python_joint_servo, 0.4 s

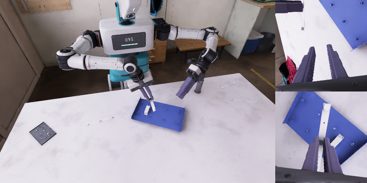R joints 98 18 -96 97 -78 64 77, 430 67 171, 1 37 -93, 0 -93 -37, 11. L joints 65 79 -66 114 -66 49 -133, 480 221 208, 37 -67 -64, -23 60 -76, 28. Torso joints 327. Base. Camera 1037 -87 801, -73 10 -68, 17 98 -4
right.servo_j([1.712, 0.314, -1.674, 1.692, -1.370, 1.121, 1.351])
right.gripper.move(0.011)
left.servo_j([1.140, 1.381, -1.145, 1.984, -1.159, 0.855, -2.316])
left.gripper.move(0.028)
torso.move(0.327)
base.move(0.000, 0.000, 0.000)

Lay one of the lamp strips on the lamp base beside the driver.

right.servo_j([1.716, 0.124, -1.775, 1.586, -1.402, 1.188, 1.663])
right.gripper.move(0.000)
left.servo_j([1.142, 1.452, -1.132, 1.849, -1.185, 1.078, -2.261])
